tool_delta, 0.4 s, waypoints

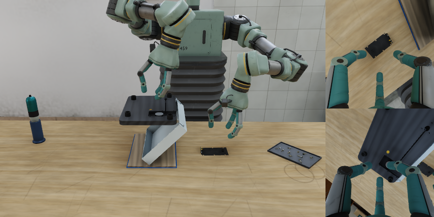R -31 270 826, -32 95 0, 95 32 -2, 42, tips 0 -29 147, 25 14 146, -25 15 146. L 210 424 873, -27 96 3, -96 -27 12, 71, tips 0 44 146, 37 -22 146, -37 -21 146. Base. Camera 515, 0 37 93, 100 1 0

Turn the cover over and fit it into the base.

R500500500500500500501t500500500i500500500m500500500 L512502553497502492503t500501500i501499500m498499500 B500500500
